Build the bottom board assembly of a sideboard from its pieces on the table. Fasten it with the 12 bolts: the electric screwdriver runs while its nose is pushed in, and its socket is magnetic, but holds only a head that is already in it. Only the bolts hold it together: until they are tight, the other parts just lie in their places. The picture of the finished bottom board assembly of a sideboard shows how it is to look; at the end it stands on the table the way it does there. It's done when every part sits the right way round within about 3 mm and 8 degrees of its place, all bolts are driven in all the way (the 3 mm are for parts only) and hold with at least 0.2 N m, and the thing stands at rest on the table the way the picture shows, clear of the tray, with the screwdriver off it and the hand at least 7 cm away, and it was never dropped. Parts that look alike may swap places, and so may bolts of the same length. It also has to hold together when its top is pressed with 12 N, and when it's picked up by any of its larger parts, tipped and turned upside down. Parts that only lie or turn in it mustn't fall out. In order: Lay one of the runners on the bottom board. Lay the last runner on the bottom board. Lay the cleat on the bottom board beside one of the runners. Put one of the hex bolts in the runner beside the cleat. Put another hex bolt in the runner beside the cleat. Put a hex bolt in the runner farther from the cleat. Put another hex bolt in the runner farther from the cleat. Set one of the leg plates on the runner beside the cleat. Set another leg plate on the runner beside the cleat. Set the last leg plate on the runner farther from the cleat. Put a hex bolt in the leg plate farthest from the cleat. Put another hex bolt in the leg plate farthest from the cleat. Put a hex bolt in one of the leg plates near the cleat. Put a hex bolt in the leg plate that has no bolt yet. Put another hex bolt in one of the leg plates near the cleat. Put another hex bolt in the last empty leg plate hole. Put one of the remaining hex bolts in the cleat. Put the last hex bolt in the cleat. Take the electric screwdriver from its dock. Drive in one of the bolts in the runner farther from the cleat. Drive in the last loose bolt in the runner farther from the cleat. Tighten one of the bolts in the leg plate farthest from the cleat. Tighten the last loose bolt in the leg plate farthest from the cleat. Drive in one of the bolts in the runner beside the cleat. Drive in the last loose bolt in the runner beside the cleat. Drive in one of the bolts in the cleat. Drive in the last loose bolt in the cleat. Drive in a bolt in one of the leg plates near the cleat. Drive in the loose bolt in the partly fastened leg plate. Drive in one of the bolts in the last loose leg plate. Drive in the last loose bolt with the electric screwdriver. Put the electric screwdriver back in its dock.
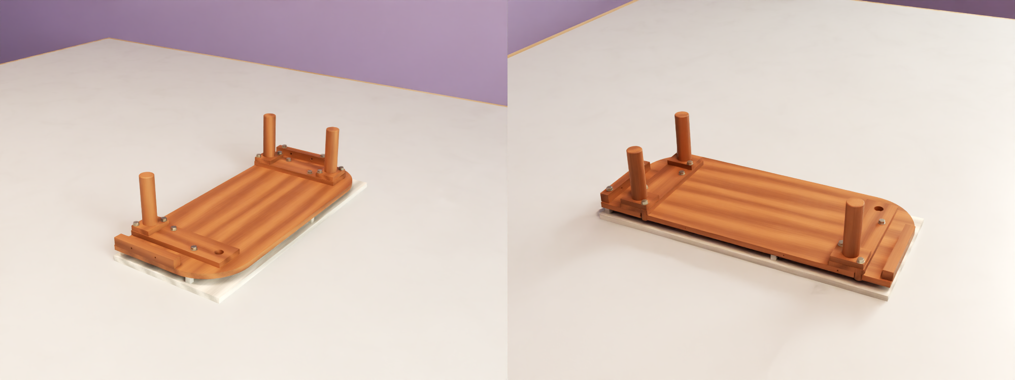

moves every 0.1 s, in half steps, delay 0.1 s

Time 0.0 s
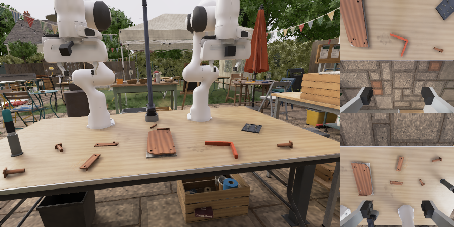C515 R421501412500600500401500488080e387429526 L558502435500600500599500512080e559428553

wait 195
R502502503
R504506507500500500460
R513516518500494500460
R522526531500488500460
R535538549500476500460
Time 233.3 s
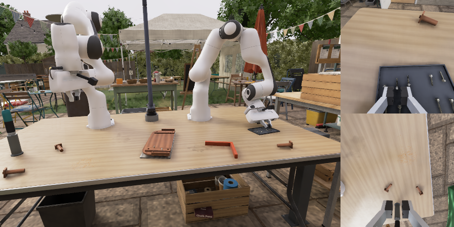C515 R401527434500600500484500401015e376427540 L649587496518564426403500476011e604445542

L502504492
hold
L501502497
hold
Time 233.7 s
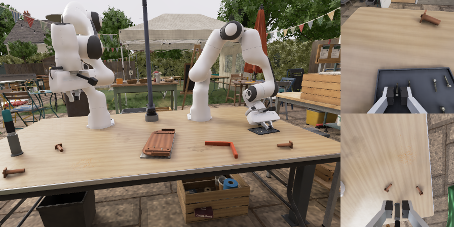C515 R401527434500600500484500401015e376427540 L649588495519564426403500476011e605446541

L500502500500500500489
hold
hold
hold
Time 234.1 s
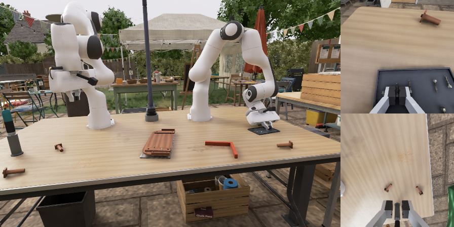C515 R401527434500600500484500401015e376427540 L649589494519564426403500476006e605446541

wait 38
L500498500
L500494500
L499488498
L498480497
L493472488500496500500
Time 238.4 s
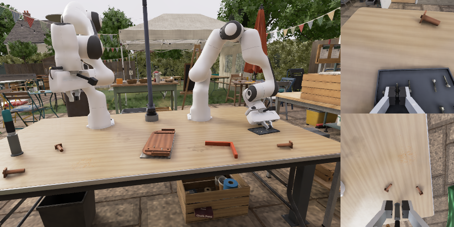C515 R401527434500600500484500401015e376427540 L649587495519564426403500476006e604446541

L486466476501492497500
L470470459503494494500
L456476447506500490500
L443482436508512482500
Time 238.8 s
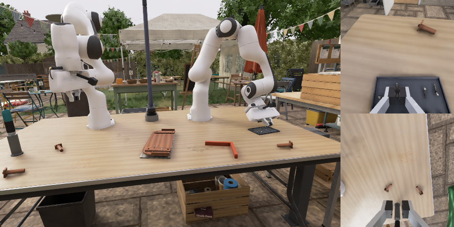C515 R401527434500600500484500401015e376427540 L646581490523564427404502472006e598441541

L434484432509526475500
L424486435511538471500
L417488439512546468500
L418488448513550465500
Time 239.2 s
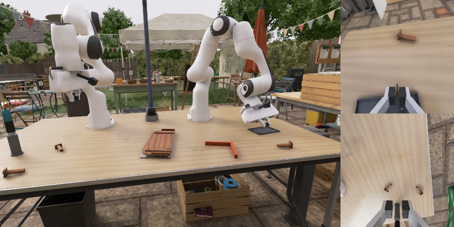C515 R401527434500600500484500401015e376427540 L632578476522566428403520489006e590439537

L417490459511552466500
L417490466509554467500
L417490471509556467500
L417492475508556466500
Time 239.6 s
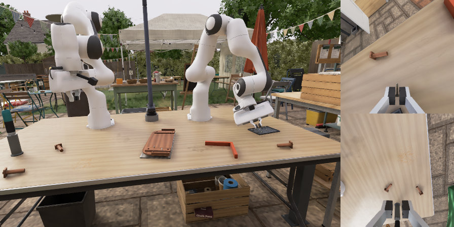C515 R401527434500600500484500401015e376427540 L615575467511567427414543527006e583438534

L415494479506556467500
L417496483504556470500
L422494484504558470500
L425494489501558469500
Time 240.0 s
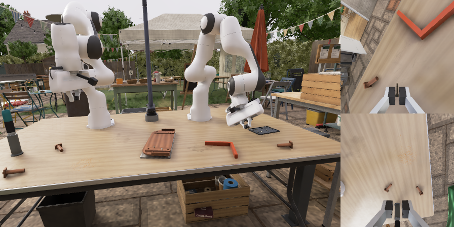C515 R401527434500600500484500401015e376427540 L598574462498570429445559559006e576436534

L425494494499558470500
L427498497499558473500
L432498497499558473500
L435498498497558474500
